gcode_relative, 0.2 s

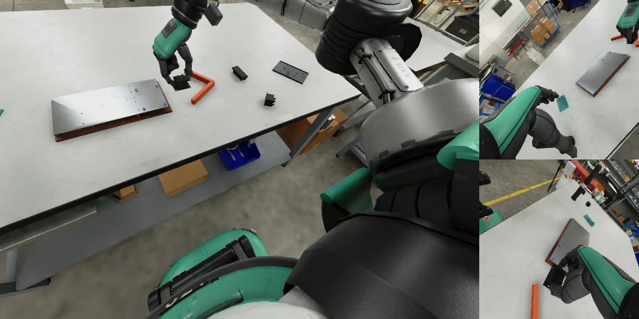R 624 -137 91, 2 -11 -99, -3 99 -11, 17, tips 15 26 124, 16 70 126, 6 45 64, -10 43 56, -22 42 51. L 502 331 285, 0 0 -100, -97 26 0, 96, tips 15 12 123, 21 -106 124, 4 -106 125, -13 -107 122, -28 -104 102. Base. Head -30 47. Camera 177 -39 402, 37 -34 -86, -49 -86 13

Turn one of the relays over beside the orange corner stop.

T1 G91 G1 X0.0 Y0.0 Z0.0 A0.0 B0.0 C0.0 S14.7
M100 (base) -3.9 -8.3 0.0
